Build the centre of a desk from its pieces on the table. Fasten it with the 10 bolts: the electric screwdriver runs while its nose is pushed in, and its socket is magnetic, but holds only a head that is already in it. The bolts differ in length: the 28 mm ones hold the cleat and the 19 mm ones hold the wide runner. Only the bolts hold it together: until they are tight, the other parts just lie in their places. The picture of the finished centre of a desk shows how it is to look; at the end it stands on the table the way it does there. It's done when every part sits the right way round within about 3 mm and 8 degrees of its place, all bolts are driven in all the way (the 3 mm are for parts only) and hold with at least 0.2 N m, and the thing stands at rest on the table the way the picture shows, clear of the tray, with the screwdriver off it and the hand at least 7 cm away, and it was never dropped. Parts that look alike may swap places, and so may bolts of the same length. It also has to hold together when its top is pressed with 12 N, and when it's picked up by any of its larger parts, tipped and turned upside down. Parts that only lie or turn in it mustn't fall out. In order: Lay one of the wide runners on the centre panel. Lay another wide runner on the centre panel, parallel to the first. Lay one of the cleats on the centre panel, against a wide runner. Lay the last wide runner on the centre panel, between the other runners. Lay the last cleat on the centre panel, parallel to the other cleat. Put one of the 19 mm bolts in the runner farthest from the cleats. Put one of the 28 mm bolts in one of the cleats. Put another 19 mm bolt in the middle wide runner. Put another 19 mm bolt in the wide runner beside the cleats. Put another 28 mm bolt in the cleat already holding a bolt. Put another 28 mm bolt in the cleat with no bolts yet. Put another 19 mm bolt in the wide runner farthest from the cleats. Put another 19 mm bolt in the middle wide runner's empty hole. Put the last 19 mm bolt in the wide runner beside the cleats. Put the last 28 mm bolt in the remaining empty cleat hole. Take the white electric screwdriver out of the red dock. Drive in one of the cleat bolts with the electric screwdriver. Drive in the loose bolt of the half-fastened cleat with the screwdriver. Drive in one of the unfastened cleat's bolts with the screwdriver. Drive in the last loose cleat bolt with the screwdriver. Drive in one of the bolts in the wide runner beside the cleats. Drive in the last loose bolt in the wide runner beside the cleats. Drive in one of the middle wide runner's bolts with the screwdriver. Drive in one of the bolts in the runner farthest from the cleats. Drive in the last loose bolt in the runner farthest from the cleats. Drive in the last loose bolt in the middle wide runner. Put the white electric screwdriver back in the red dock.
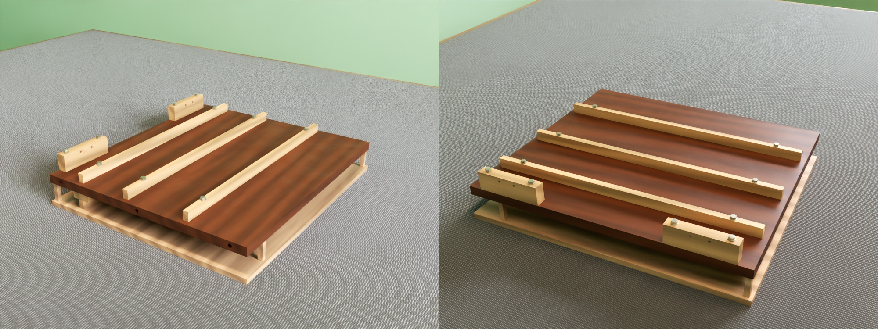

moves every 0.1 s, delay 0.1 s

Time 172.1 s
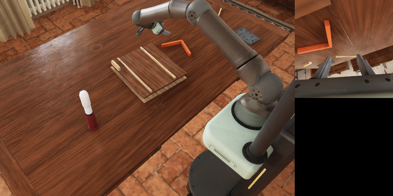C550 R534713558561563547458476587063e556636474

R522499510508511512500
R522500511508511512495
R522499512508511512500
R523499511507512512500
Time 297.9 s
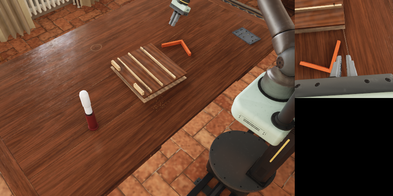C550 R541712565459587471442500582011e631635526

hold
hold
hold
hold
hold
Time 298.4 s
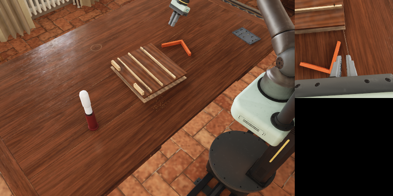C550 R540712564459587471442500582011e631635525

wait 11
R501499500499501500500
R505498501498504499500
R509497502497507498504
R514496502495510498500
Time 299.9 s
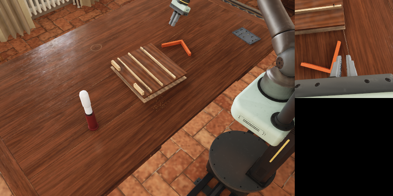C550 R541711564459587471444501583011e632634525

R518496502493512497500
R521496502491514496500
R521496503491515496500
R523497503491515496500
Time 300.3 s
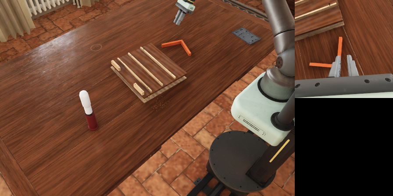C550 R549709565458585470461513591015e637631525

R524498503491515496500
R524499503491515495503
R523501503490515495500
R522501503490515496497
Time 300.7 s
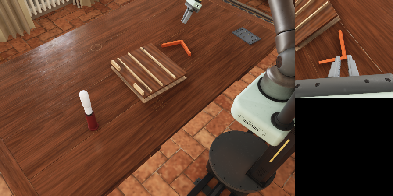C550 R559708566456584469484527595018e644627524

R521501502491514496500
R522502501491514495500
R523502502490515495500
R524501503490515495500
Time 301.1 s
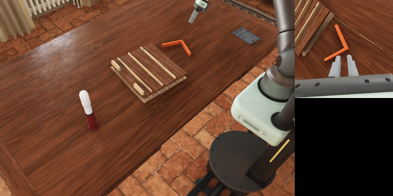C550 R569709567454582467508542591015e649625523

R523501503490514495500
R522501503490514495500
R523502503490514495504
R523501504490514495500
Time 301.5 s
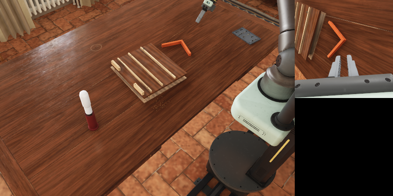C550 R580710568452580465532554578015e654623522

R523502504490514495497
R522502503490514495500
R523502503490514494500
R523502503490513494500
